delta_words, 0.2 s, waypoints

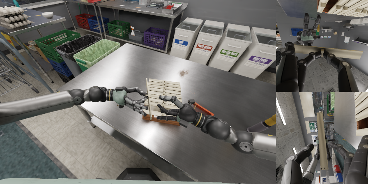R 109 406 293, -85 0 53, 0 100 0, 44, tips 0 -32 145, 23 103 129, 0 30 147, -23 101 131. L 30 404 328, 100 4 -3, 3 -2 100, 2, tips 0 12 144, 23 -84 143, 0 -8 146, -23 -78 145. Base. Camera 636, 0 75 66, 100 0 0

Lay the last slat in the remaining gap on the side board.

R left 2 tipaway 0 open 1t500499500i500500500m500500500r500503497 L left 2 away 1 close 2t500488495i500496497m500518491r500500499 B485467445
